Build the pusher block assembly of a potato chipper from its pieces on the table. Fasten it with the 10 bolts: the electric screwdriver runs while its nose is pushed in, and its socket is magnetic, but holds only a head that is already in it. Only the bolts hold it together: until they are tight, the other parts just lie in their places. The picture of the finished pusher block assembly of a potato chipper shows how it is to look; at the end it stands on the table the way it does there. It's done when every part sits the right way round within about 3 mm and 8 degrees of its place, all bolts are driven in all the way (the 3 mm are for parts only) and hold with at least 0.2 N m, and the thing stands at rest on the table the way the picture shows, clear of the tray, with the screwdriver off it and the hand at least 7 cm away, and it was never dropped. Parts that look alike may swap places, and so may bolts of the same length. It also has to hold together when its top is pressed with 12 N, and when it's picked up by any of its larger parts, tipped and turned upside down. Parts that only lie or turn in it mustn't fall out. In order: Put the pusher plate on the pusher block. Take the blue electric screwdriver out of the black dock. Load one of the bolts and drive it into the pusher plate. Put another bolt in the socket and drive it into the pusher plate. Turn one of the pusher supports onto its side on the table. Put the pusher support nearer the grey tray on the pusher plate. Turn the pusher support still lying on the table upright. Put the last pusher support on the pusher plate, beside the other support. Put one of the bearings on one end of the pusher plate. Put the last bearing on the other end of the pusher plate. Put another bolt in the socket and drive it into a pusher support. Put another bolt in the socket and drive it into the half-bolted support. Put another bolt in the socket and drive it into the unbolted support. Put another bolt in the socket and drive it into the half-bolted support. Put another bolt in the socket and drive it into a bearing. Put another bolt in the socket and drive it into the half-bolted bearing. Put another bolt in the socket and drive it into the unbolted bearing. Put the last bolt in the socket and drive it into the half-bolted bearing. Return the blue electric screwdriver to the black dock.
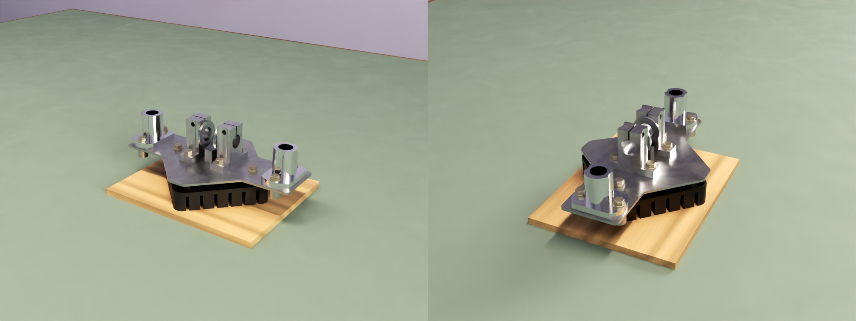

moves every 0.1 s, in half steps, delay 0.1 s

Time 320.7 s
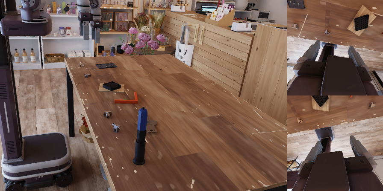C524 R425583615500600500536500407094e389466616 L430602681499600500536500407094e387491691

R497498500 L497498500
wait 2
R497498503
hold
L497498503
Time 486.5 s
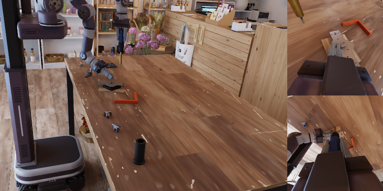C524 R469597668501600501599499484032e431488641 L462655656579547461455500411004e415559678

R434530425 L501512499
R434530425 L499510501
R441532432 L500504503
R446536440
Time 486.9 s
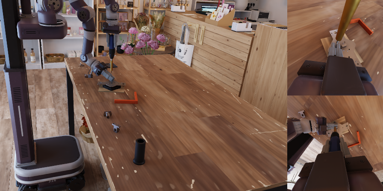C524 R456605653501600501599499484032e428486636 L462656655579547460455500411004e415561679

R462538456
R476538473
R489528489
R496518496
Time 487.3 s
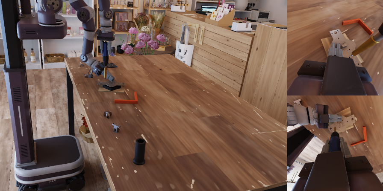C524 R451614647500600500599500484032e431490635 L463656656579546460455500411004e415561679

R497508500
hold
R499496501
hold
hold
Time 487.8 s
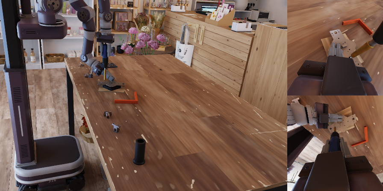C524 R450615646500600500599500484032e432491636 L463656656579546460455500411004e415561679

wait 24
R500498500
R500500500
R500504500
R500506500
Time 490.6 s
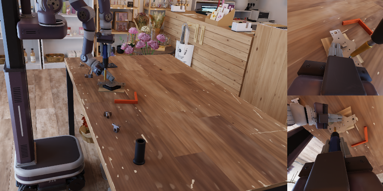C524 R451616646500600500599500484032e433492636 L462656656579546460455500411004e415561679

R499508501
R497506500
R497506500
R497508500
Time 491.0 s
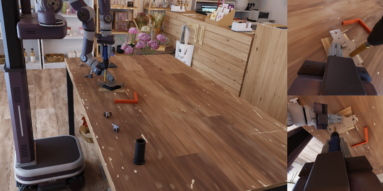C524 R451617646500600500599500484032e434493637 L462656656579546460455500411004e415561679

R499508499
R499510499
R499512499
R497508500
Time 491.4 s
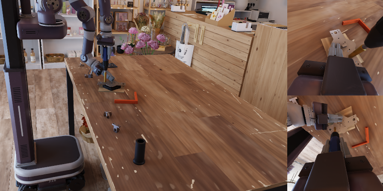C524 R451620646500600500599500484032e435495637 L463656656579546460455500411004e415561679

R497502500
hold
hold
hold
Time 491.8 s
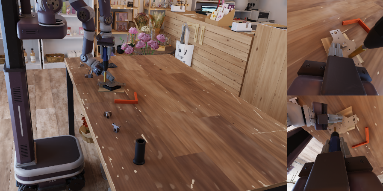C524 R451620646500600500599500484032e435495637 L462656656579546460455500411004e415561679

hold
R499504501
R499506501
hold
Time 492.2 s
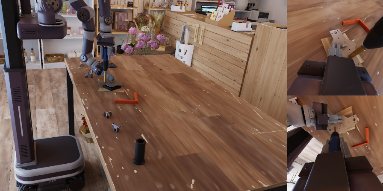C524 R451620647500600500599500484031e435495637 L462656656579546460455500411004e415561679

R499506499501500499490
R499506499501500499490
R500506500500500500490
R501506501500500500490
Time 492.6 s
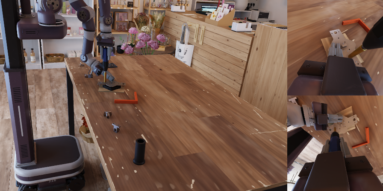C524 R451620646500600500599500484032e435496637 L462656656579546460455500411004e415561679

hold
R497506500
R497508500
hold
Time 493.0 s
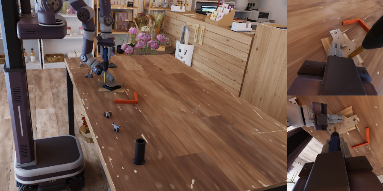C524 R451621647500600500599500484032e435496637 L462656656579547460455500411004e415561679

hold
hold
R499508499
hold
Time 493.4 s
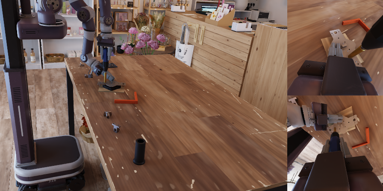C524 R451621647499600500599501484032e436496637 L462656656579546460455500411004e415561679

hold
R499506499
hold
hold
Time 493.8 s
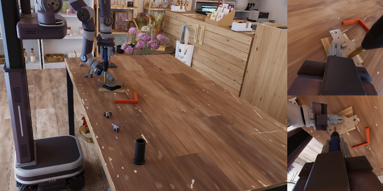C524 R451621646500600501599500485032e436496637 L462656656579547460455500411004e415561679

hold
R499506501
hold
R497506500
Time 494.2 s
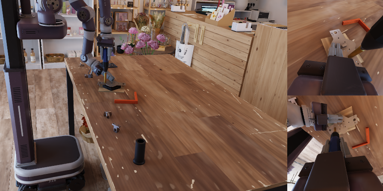C524 R451621647500600500599500484032e436496638 L462656656579547460455500411004e415561679

R497510500
R497508500
hold
hold
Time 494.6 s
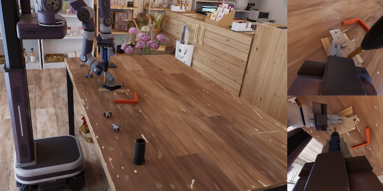C524 R451621647500600501599500484032e436497638 L462656656579547460455500411004e415561679

R500508500
hold
R497508500
hold
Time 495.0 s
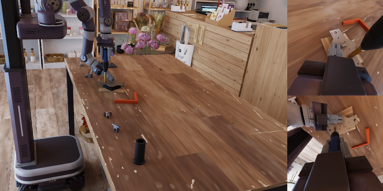C524 R451621647499600500599501486032e436497638 L462656656579547460455500411004e415561679

R499510499
R499510499500504500490
R499510499500504500490 L499504501
R499510499500502497490
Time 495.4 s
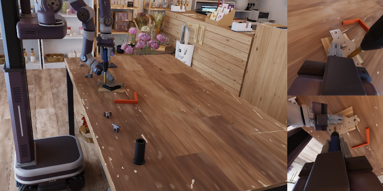C524 R451621647500600500599500485034e436497638 L462656656579547460455500411004e415561679

hold
R499512499500500500500
R500508497
hold
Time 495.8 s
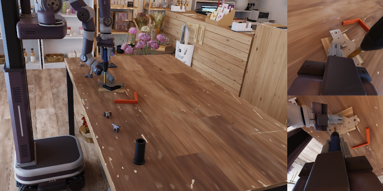C524 R451621647500600501599500485033e436497638 L462656656579547460455500411004e415561679

hold
hold
hold
hold
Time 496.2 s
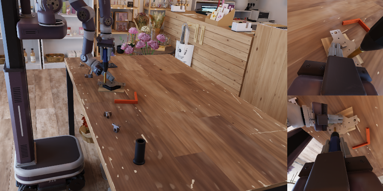C524 R451622647499600501599501485032e436497638 L462656656579547460455500411004e415561679

hold
hold
hold
hold
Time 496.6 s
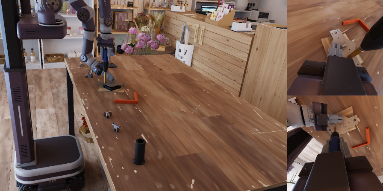C524 R451622647500600500599500485032e436497638 L462656656579547460455500411004e415561679

R497502497
R497496497
R497490497
R499484499
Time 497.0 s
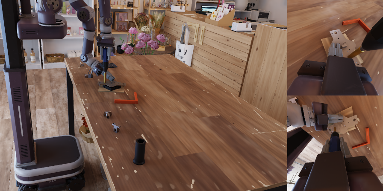C524 R451620647500600501599500485032e435496637 L463656656579546460455500411004e415561679

R499484499
R500482500
hold
hold
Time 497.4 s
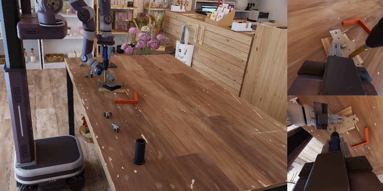C524 R451618646500600500599500484032e434494637 L463656656579547460455500411004e415561679

hold
hold
hold
R497496500
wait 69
L496502501
R499488501 L493490504
R499478501 L490476507500500503505
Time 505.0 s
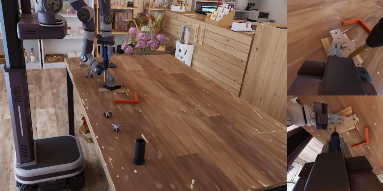C524 R451618646500600500599500484032e434493637 L462656656579547461455500411004e415560679

R497464503 L486464514496496504500
R499452504 L480466525490488510500
R506444511 L477472545479474518500
R514444520 L477478565469462528500
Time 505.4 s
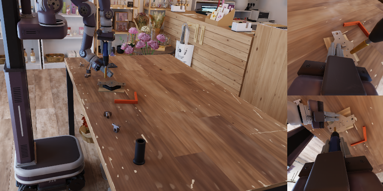C524 R452609647500600500599500484032e429487634 L459649661579550464464490407007e417551681

R527454535 L474488582462452532500
R537460548500500500490 L473494589459444532500
R544464558 L472498588459440532500
R544466561 L472500585460440531500
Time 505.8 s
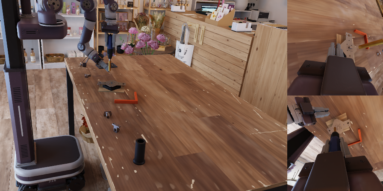C524 R459600657499600500599500484032e428484636 L453648679576561478507459409007e418544691

R544466564 L472498585460438528500
R544466564 L470498586460434525500
R548466562 L469496588462432524500
R547468561 L469498588463432523500e504474558
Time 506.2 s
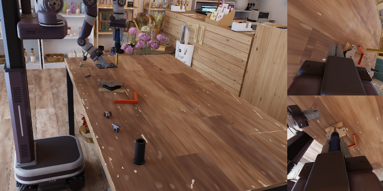C524 R469594670499600499599501484031e430487641 L447647697570571494553442438007e418539702

R539470554501500499490 L470498586463432520500
R531474542501500496490 L472500585465430518500
R520480528501500499490 L472498582466430517500
R508482517501500499490 L473494578469430514500
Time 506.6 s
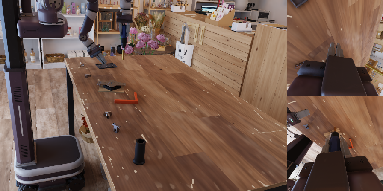C524 R476589680500600500599500484032e433489646 L441647715560580506580441489007e418533714

R504486510 L474492579470428513500
R501488507 L472494579470426513500
R501492504 L470496581472424511500
L470500578472426511500
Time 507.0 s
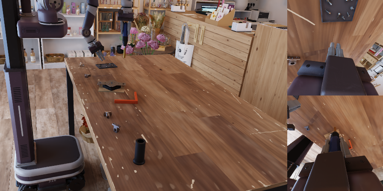C524 R477587682500600500599500484032e433489646 L435646731547587516576451543007e415527725

R500496500 L472500576472424508500
L472498573475426508500
L472496576476426507500
L474496571480432506500
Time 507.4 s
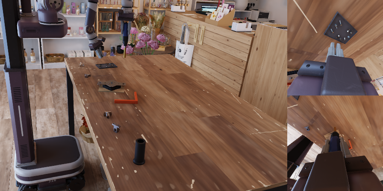C524 R478587682500600500599500484032e433489646 L430646747532593519543468585007e410523735

L479500555484448504500
L486506537487464507500
L489510514483482523500
L487514496472494537500
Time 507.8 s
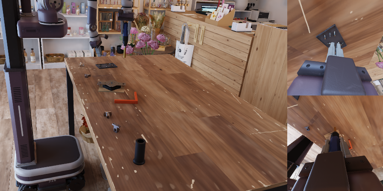C524 R477587682500600500599500484032e433489646 L426648755519597515519482596007e408523741

L487514487467500544500
L487516490470498541500
L492516494483492523500
L499516499497484503500
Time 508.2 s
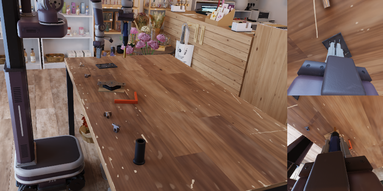C524 R478587682500600500599500484032e433489646 L424652753493600495518506598007e410528743

L501514501507478493500
L500514500510476490500
L500514497507484493500
L500514497503492497500
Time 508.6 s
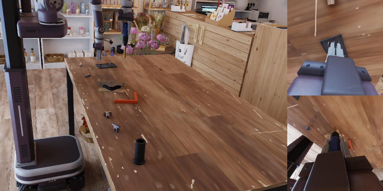C524 R477587682500600500599500484032e433489646 L425656754499600499503501600007e410531743

hold
hold
L499498499501500499500
hold
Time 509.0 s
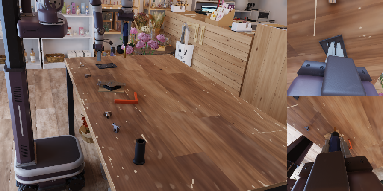C524 R478587682500600500599500484032e433489646 L425657754499600500502500600007e410532743

hold
hold
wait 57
L501502496
L506508494
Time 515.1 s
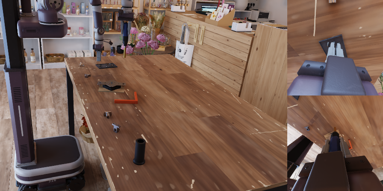C524 R478587682500600500599500484032e433489646 L425657754499600500502500600007e410532742

L514516494
L520524494
L520528494
L517528494
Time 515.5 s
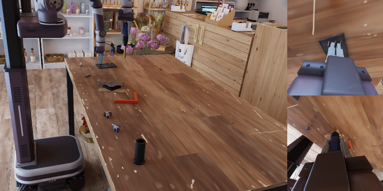C524 R478587682500600500599500484032e433489646 L429662753499600500502500600007e412538741

L510522496
L503516497
L499508499
L496504499
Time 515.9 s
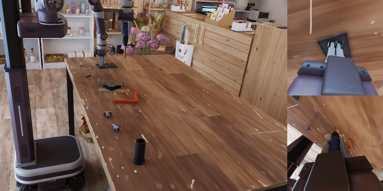C524 R478587682500600500599500484032e433489646 L430666752499600500502500600007e413542740

hold
hold
L499498499
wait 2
L499498499500500500493
hold
